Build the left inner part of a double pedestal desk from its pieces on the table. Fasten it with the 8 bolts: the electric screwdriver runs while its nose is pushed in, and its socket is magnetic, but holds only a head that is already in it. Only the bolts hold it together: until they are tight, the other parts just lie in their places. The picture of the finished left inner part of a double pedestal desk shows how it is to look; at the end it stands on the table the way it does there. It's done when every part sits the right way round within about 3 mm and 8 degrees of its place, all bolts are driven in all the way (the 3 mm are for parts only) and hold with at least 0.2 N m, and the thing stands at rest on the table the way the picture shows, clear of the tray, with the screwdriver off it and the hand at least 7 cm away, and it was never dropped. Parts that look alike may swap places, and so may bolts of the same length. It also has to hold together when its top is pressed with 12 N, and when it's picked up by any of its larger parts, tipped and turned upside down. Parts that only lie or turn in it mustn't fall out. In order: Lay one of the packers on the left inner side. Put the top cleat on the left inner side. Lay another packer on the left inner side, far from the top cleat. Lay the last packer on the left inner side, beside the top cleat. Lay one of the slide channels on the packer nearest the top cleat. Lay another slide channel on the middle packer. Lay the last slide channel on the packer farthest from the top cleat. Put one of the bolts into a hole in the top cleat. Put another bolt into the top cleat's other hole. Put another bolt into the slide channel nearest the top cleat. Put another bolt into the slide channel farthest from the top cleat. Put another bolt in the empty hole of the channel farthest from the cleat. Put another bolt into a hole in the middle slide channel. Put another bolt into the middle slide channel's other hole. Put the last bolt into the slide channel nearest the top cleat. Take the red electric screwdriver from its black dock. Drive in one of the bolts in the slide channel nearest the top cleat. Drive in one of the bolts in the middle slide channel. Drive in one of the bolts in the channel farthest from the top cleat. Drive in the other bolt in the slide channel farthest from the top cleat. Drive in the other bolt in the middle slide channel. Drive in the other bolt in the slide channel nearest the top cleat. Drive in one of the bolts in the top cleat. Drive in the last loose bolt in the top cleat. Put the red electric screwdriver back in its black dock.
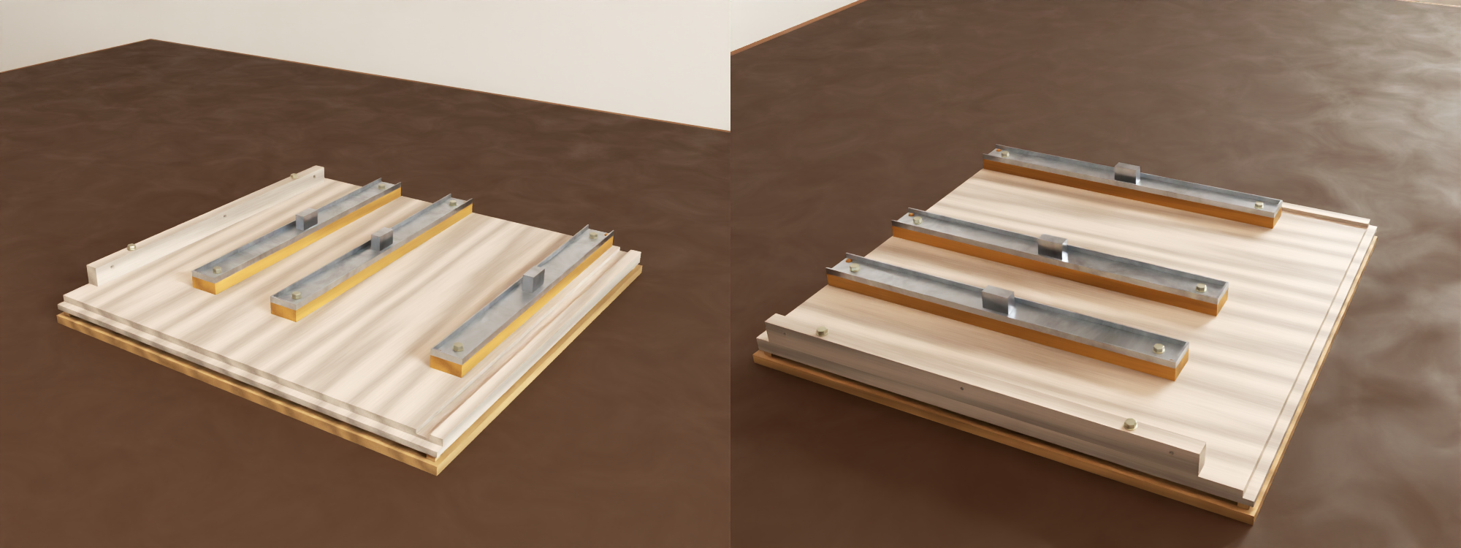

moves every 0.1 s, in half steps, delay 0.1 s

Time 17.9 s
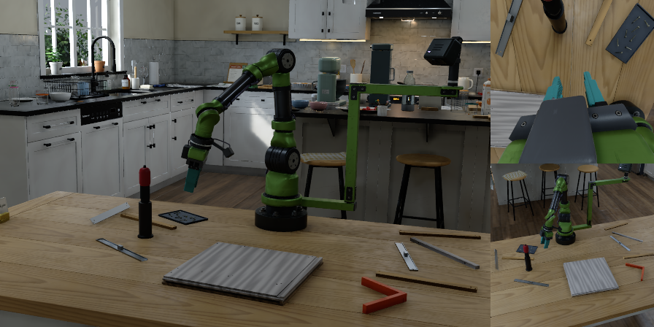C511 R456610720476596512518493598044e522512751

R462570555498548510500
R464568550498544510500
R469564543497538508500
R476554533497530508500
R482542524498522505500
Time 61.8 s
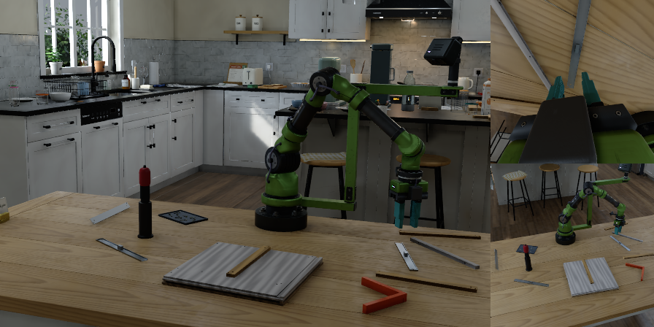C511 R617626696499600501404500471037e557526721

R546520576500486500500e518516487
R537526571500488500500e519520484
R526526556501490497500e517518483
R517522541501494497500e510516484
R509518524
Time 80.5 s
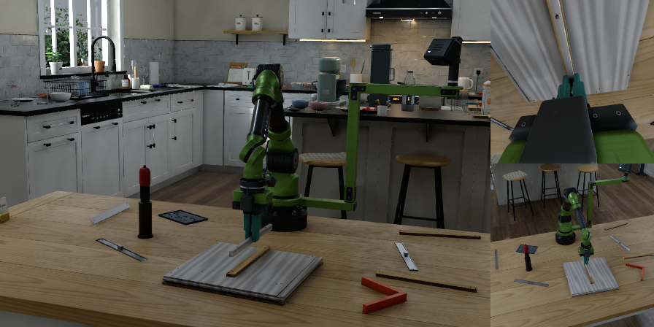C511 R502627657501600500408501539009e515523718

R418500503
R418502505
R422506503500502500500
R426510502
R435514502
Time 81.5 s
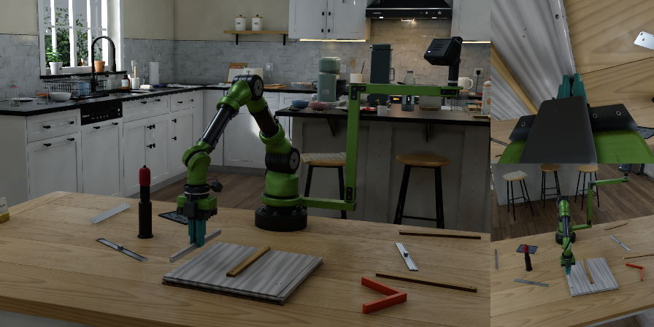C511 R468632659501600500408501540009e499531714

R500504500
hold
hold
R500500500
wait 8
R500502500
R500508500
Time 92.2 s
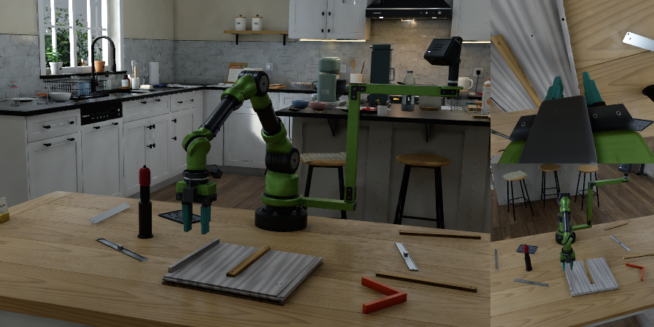C511 R468621658500600500408500539041e504527717

R553490491500484500500
R570490485500478500500
R582494482500474500500
R593500481500472500500
R594504480500470500500
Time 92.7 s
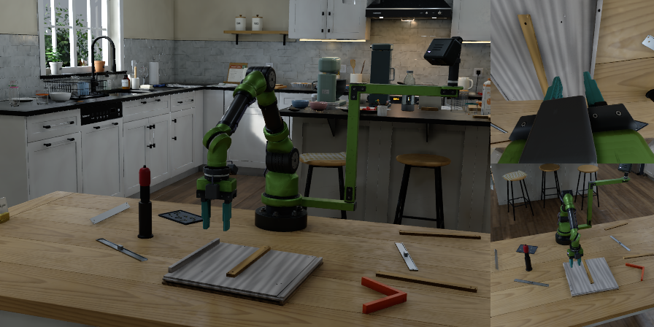C511 R486619654500600500402500521044e512524718

R594508480500470500500
R597506481500470500500
R602504481500470500500
R600504482500470500500
R598506483502470499500
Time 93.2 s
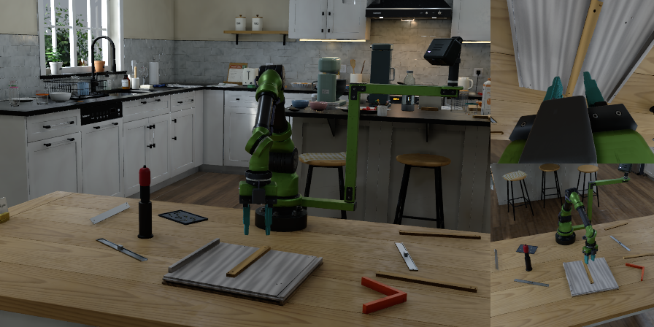C511 R513620649499600500400499492044e519524716

R597506481501470497500
R597504481499470498500
R600504482500470500500
R602506481500470500500
R602510481500470500500
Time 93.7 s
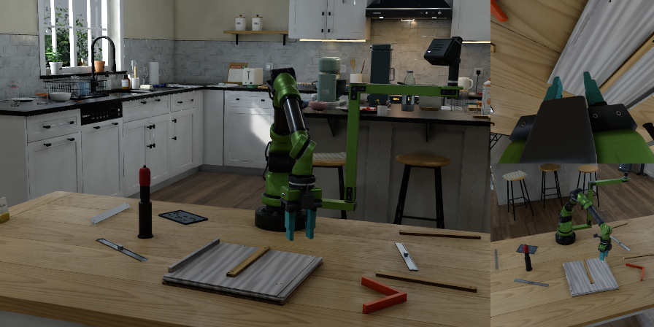C511 R540622644500600501407500464044e527527710

R601512480500470500500
R599510476499470498500
R599508476499470498500
R598510479500470500500
R597512481500470500500
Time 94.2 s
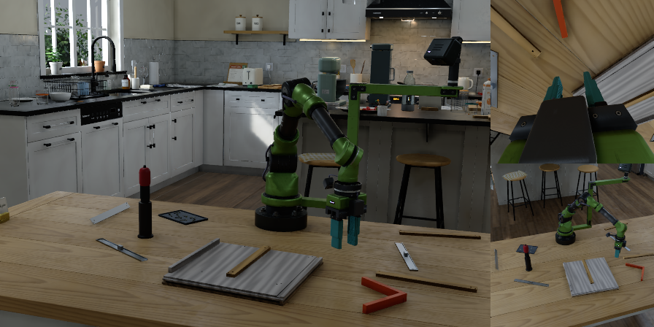C511 R564624639500600501419500441044e536534703

R597512481499470498500
R598512479497470499500
R596514479497470499500
R595516482500472500500
R590522485500474500500
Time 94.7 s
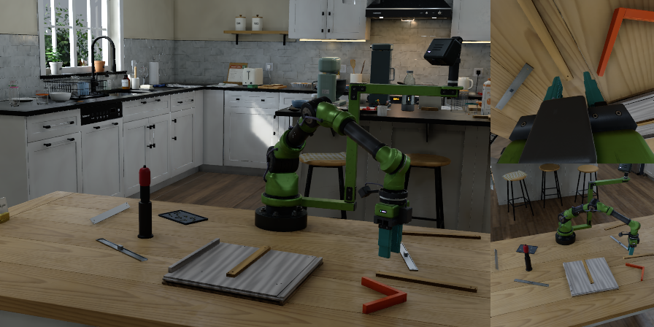C511 R594628633500600501442500419044e554551693

R578526488499476498500
R558524488499482498500
R540522490499488498500
R521516493500492500500
R509510496
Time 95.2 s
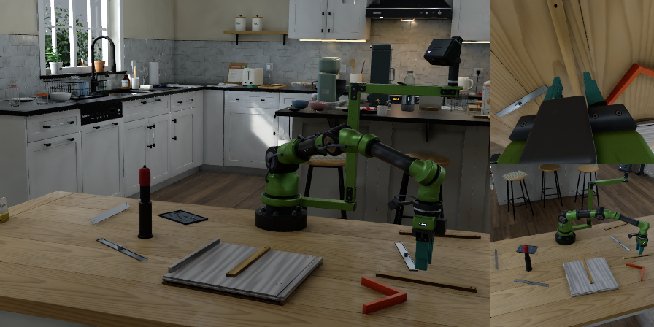C511 R610634630500600501456501410044e564565691

R503506496
hold
hold
hold
hold
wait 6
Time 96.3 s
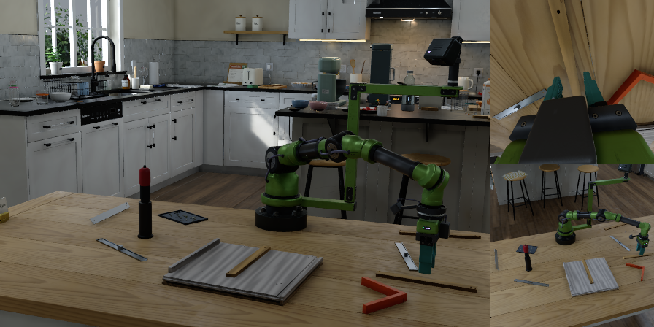C511 R611635629500600501458501409044e566569691

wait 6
R500504500499500498492
R498518501
R498530501498500501500
R498530501
R501526502500498500500
R500518500
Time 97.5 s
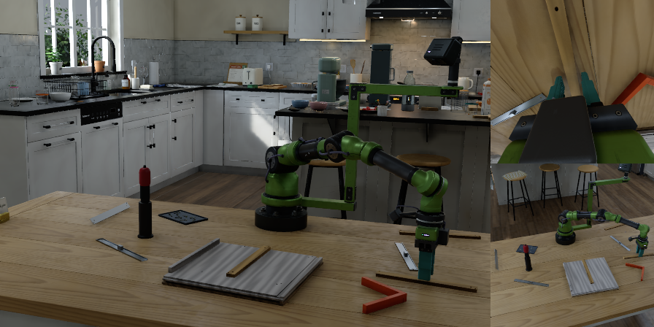C511 R611641629500600500458500409036e565569691

R500512500
R500506500
R500504500500500500465
hold
hold
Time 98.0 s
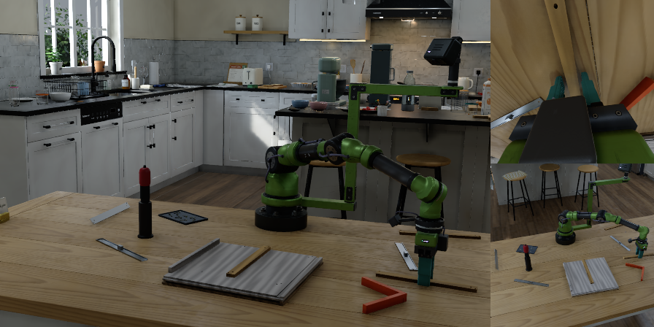C511 R611643629500600500459500409036e565570690

hold
hold
hold
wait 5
Re506494504
hold
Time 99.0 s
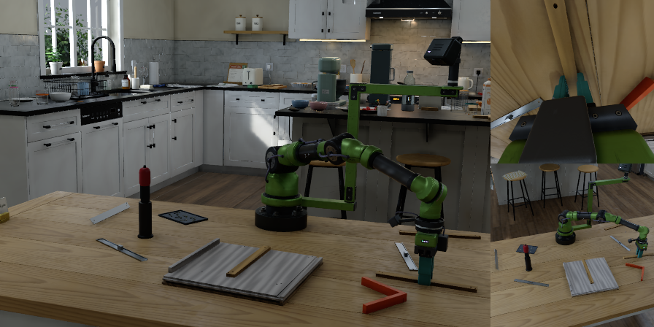C511 R611643629500600500458500409021e565570690

R500498500
R500492500
R498484501
R492474502500504500500
R481466502500510500500
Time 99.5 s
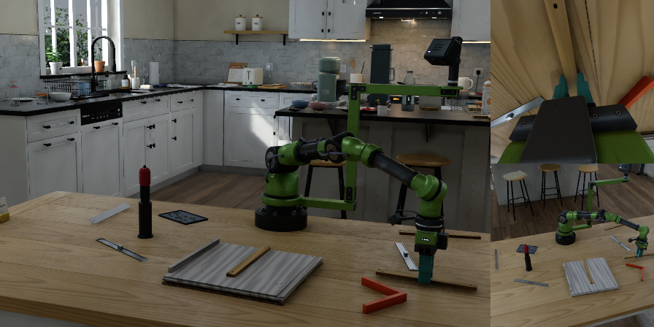C511 R611641630500600500458500409021e565567691

R470456501500516500500
R457450502500524500500
R441454506500534500500
R426462506500540500500
R416474508502546499500
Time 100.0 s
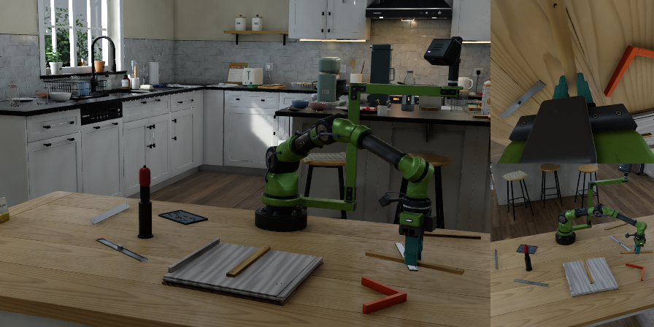C511 R599629630500600499438499421021e555551694

R409484509503550501500
R408490510501552502500
R408494510500552500500
R407500508500552500500
R409502507502552499500
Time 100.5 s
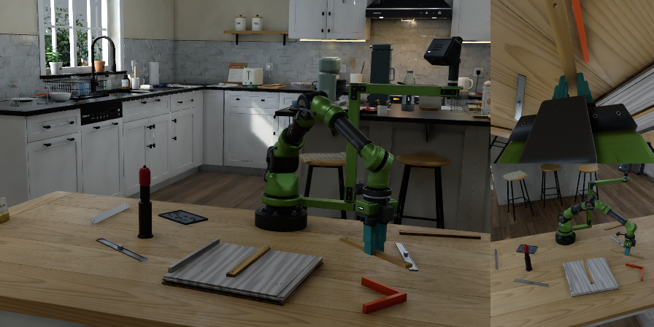C511 R574626633500600499409500459021e542538699

R408500510502552499500
R407500513501552502500e476476520
R408504512501550502500
R414508509500550500500
R418512509500548500500
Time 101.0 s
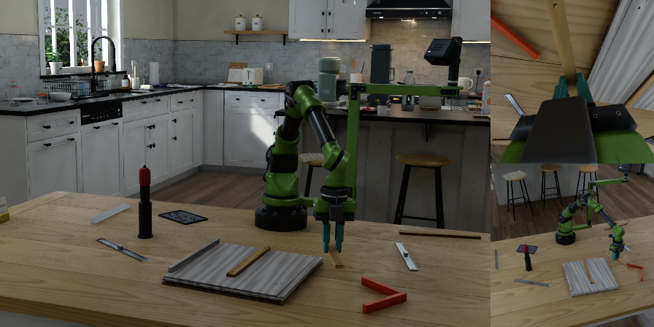C511 R551626636500600500400500503021e536533703

R426514508500542500500
R440518504500532500500
R456520501501522502500
R474520501501514502500
R485516500
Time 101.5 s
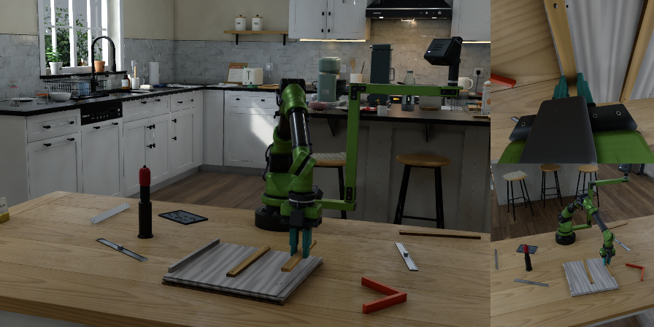C511 R532631637500600500408499539021e531533703

R493512499500502500500
R500508500
R502504499
hold
R500500500
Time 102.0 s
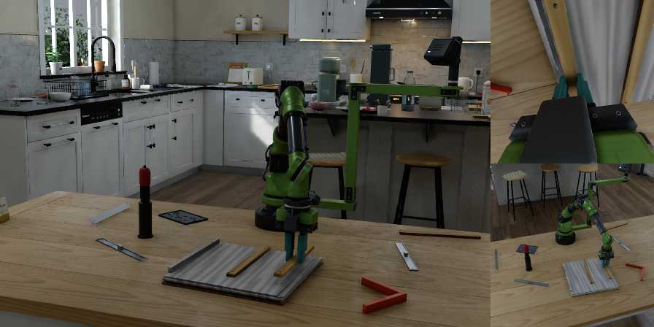C511 R531634637500600500408499540021e530534702

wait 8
R500502500
R502508499499500498500
R502514499
R502514499499498498500
R502512499
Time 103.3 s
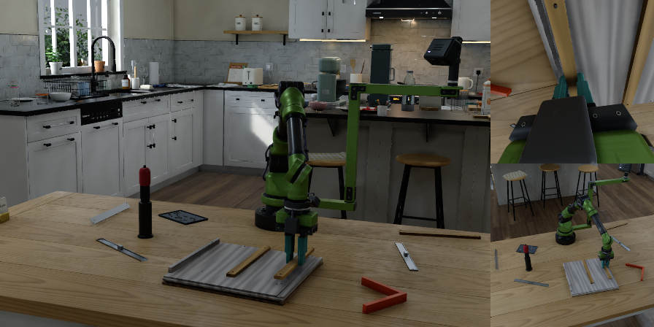C511 R531636637500600500408500540021e530535701

R502510499
R500508500
R500506500
R500504500
R500504500
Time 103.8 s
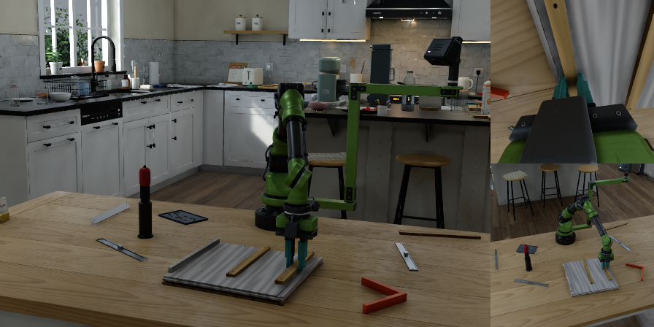C511 R531638637501600500408501539021e530535701

R500504500
R500504500
hold
hold
hold
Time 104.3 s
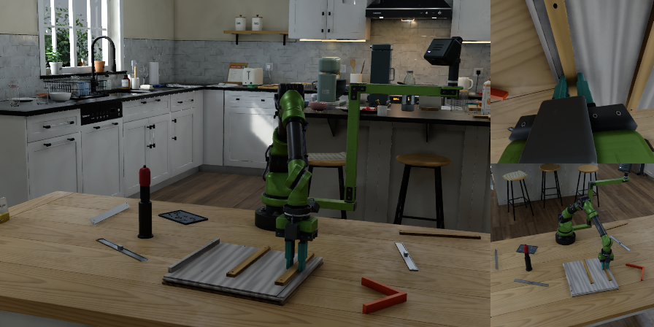C511 R531639637501600500408501540021e530536700

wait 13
R500500500500500500514
R500500500500500500509
hold
hold
hold
hold
hold
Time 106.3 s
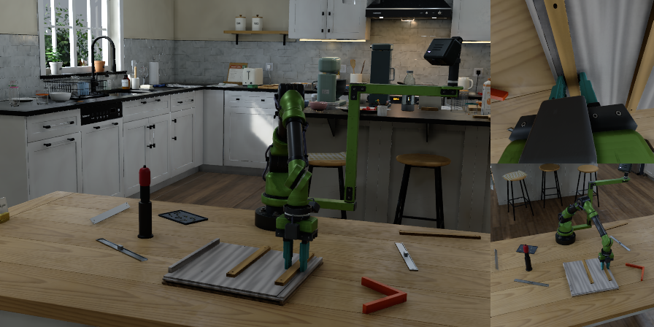C511 R531639637501600500408501540030e530536700

R500492500
R500482500500500500511
R500464500
R500450500
R500442500
R500446500
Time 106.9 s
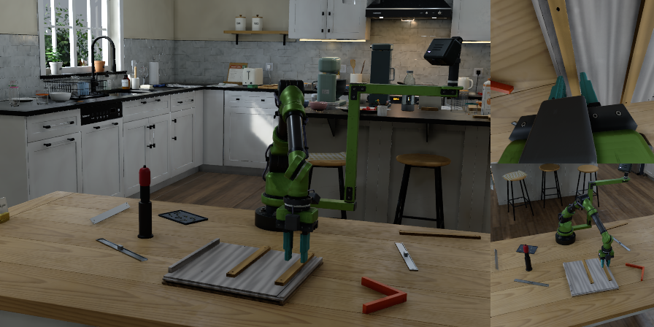C511 R531630637501600500408501540041e530532705

R500464500
R500482500
R500492500
hold
hold
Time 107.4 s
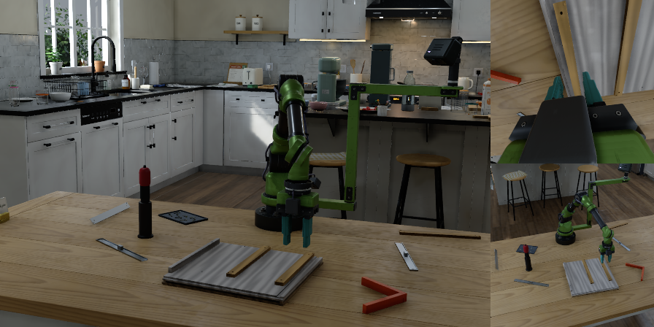C511 R531623637501600500408501540041e530530707

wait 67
R502498499
R502494499500498500500
R509490500501496502503
R525486502501490502500
R542486505502484504500
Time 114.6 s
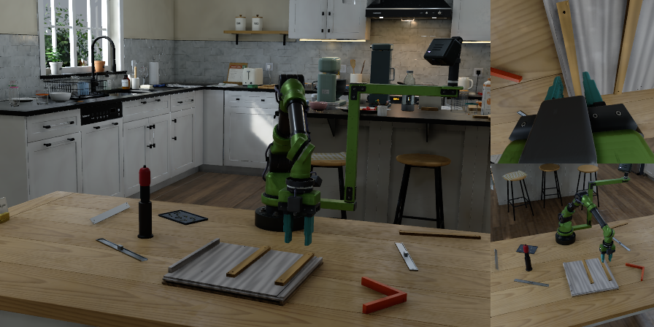C511 R534621637500600500407500536041e531529707

R561488507501476506500
R578492510500470509500
R591494515500466509500
R595496520500464509500
R598502525500462509500
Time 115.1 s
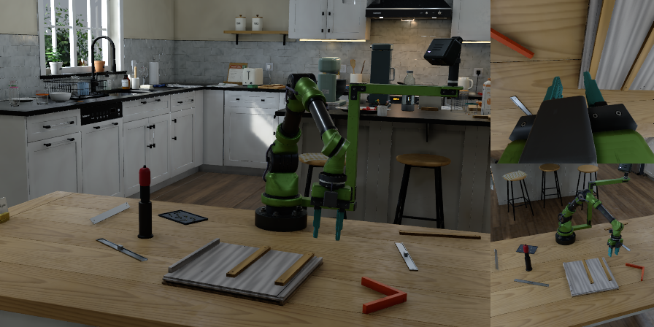C511 R556618640492600499401492508044e540529709

R597506528500462509500
R591506530500462509500
R588504532497464508500
R587504535497464508500
R585504540496464506500
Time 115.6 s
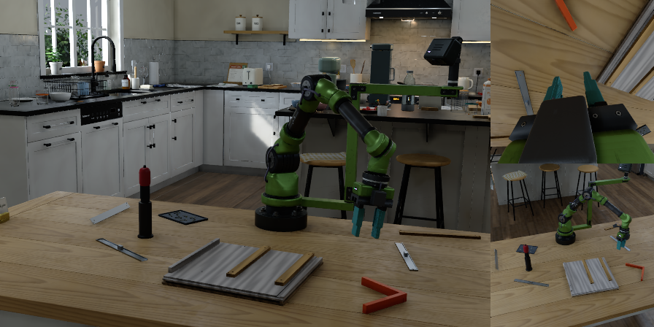C511 R581620649485599493405484473044e551530712

R584504547495464504500
R582504552495462504500
R582506559495462504500
R582508561495464503500e519502513
R579508560495466503500e512504503
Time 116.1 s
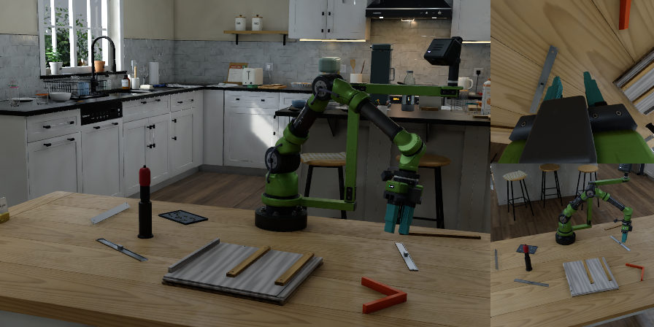C511 R603621664485597483421478443044e559530717

R575506562494466501500e510506498
R574508569495464498500e507506497
R571510571496464497500e510506498
R567508573497466495500e511508499
R564506576497466495500e509508496
